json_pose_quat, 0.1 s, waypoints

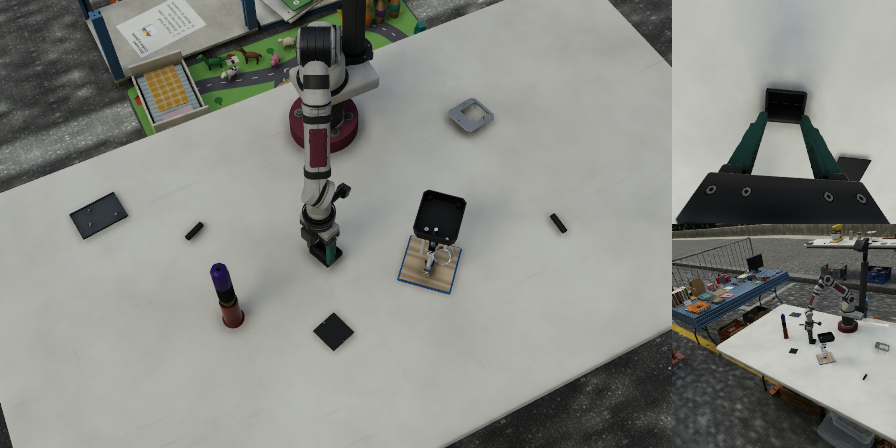R 329 -168 29, 1 0 -100, 94 34 0, 49. Camera 1059 -482 1519, -45 22 -87, 45 90 -1
{"arm": {"position": [0.329, -0.168, 0.029], "rotation": [0.003, 0.575, 0.818, 0.000], "gripper": 0.049}}

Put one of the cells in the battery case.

{"arm": {"position": [0.329, -0.167, 0.030], "rotation": [-0.001, 0.575, 0.818, -0.003], "gripper": 0.063}}
